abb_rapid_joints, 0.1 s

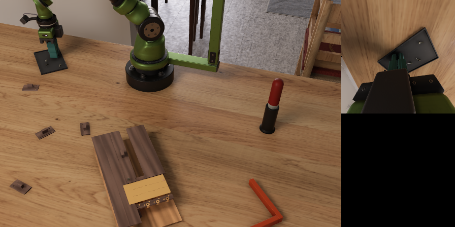R joints 55 39 -45 114 27 51 117, -8 -382 18, 0 0 -100, 97 26 0, 6. Camera 1050 395 856, -70 -21 -68, -29 96 1
MoveAbsJ [54.7,39.0,-45.1,114.1,26.7,51.1,117.3], vmax, fine, tool0;
g_MoveTo 6.2;

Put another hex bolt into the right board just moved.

MoveAbsJ [54.8,39.2,-44.9,114.2,27.1,50.7,117.1], vmax, fine, tool0;
g_MoveTo 0.3;
